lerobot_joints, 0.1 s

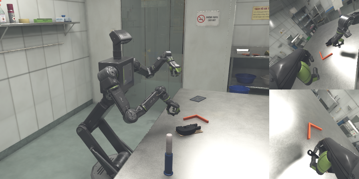R joints 32 8 -49 106 11 -91 31, 452 22 61, -1 -5 -100, 93 38 -3, 3, tips 17 33 106, 19 58 108, 7 45 63, -10 43 56, -22 42 51. L joints 18 61 14 124 88 -84 -6, 402 299 284, 16 -14 -98, -75 63 -21, 11, tips 18 -28 106, 18 -66 108, 6 -43 74, -10 -40 66, -22 -39 59. Torso joints 395. Base. Camera 762 -1513 749, -36 89 -30, 93 37 -2
{"right_j1.pos": 32.2, "right_j2.pos": 7.7, "right_j3.pos": -49.1, "right_j4.pos": 106.1, "right_j5.pos": 10.6, "right_j6.pos": -90.6, "right_j7.pos": 30.7, "right_grip.pos": 4, "right_thumb_x.pos": 16.9, "right_thumb_y.pos": 32.7, "right_thumb_z.pos": 106.3, "right_index_x.pos": 18.9, "right_index_y.pos": 57.5, "right_index_z.pos": 108.3, "right_middle_x.pos": 6.8, "right_middle_y.pos": 44.7, "right_middle_z.pos": 62.7, "right_ring_x.pos": -10.2, "right_ring_y.pos": 43.0, "right_ring_z.pos": 55.9, "right_little_x.pos": -21.7, "right_little_y.pos": 41.9, "right_little_z.pos": 50.7, "left_j1.pos": 18.5, "left_j2.pos": 60.6, "left_j3.pos": 13.9, "left_j4.pos": 123.9, "left_j5.pos": 88.0, "left_j6.pos": -83.9, "left_j7.pos": -5.9, "left_grip.pos": 12, "left_thumb_x.pos": 17.9, "left_thumb_y.pos": -28.4, "left_thumb_z.pos": 105.8, "left_index_x.pos": 17.6, "left_index_y.pos": -66.1, "left_index_z.pos": 107.6, "left_middle_x.pos": 6.4, "left_middle_y.pos": -43.4, "left_middle_z.pos": 74.0, "left_ring_x.pos": -9.9, "left_ring_y.pos": -40.3, "left_ring_z.pos": 65.7, "left_little_x.pos": -21.6, "left_little_y.pos": -39.4, "left_little_z.pos": 59.3, "t1.pos": 395.4, "forward.pos": 0.0, "left.pos": 0.0, "turn_left.pos": 0.0}

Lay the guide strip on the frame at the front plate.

{"right_j1.pos": 33.4, "right_j2.pos": 5.4, "right_j3.pos": -48.4, "right_j4.pos": 102.7, "right_j5.pos": 5.3, "right_j6.pos": -94.1, "right_j7.pos": 35.9, "right_grip.pos": 0, "right_thumb_x.pos": 16.7, "right_thumb_y.pos": 35.6, "right_thumb_z.pos": 103.4, "right_index_x.pos": 20.9, "right_index_y.pos": 47.5, "right_index_z.pos": 102.3, "right_middle_x.pos": 6.8, "right_middle_y.pos": 44.5, "right_middle_z.pos": 62.8, "right_ring_x.pos": -10.3, "right_ring_y.pos": 43.1, "right_ring_z.pos": 55.5, "right_little_x.pos": -21.2, "right_little_y.pos": 41.5, "right_little_z.pos": 51.3, "left_j1.pos": 18.4, "left_j2.pos": 60.6, "left_j3.pos": 14.0, "left_j4.pos": 123.9, "left_j5.pos": 88.0, "left_j6.pos": -83.9, "left_j7.pos": -5.9, "left_grip.pos": 12, "left_thumb_x.pos": 17.9, "left_thumb_y.pos": -29.0, "left_thumb_z.pos": 105.9, "left_index_x.pos": 17.5, "left_index_y.pos": -66.4, "left_index_z.pos": 107.6, "left_middle_x.pos": 6.4, "left_middle_y.pos": -43.4, "left_middle_z.pos": 74.2, "left_ring_x.pos": -9.9, "left_ring_y.pos": -40.4, "left_ring_z.pos": 65.4, "left_little_x.pos": -21.5, "left_little_y.pos": -39.4, "left_little_z.pos": 59.4, "t1.pos": 395.4, "forward.pos": 0.0, "left.pos": -0.2, "turn_left.pos": 0.0}
